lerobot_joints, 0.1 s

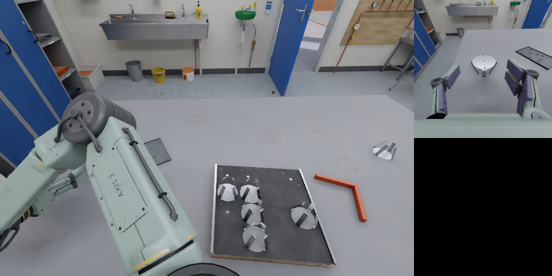R joints -27 110 -121 105 -129 107 135, 620 443 82, 95 -7 -30, -7 -100 0, 92. Torso joints 582. Base. Camera 240 -4 558, 74 -3 -67, -4 -100 0
{"j1.pos": -26.8, "j2.pos": 110.2, "j3.pos": -120.6, "j4.pos": 105.1, "j5.pos": -129.2, "j6.pos": 107.5, "j7.pos": 135.2, "grip.pos": 77, "t1.pos": 582.1, "forward.pos": 0.0, "left.pos": 0.0, "turn_left.pos": 0.0}

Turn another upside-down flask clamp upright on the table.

{"j1.pos": -27.3, "j2.pos": 108.3, "j3.pos": -123.1, "j4.pos": 104.0, "j5.pos": -131.8, "j6.pos": 107.3, "j7.pos": 136.5, "grip.pos": 77, "t1.pos": 582.1, "forward.pos": -0.1, "left.pos": -0.1, "turn_left.pos": 0.0}
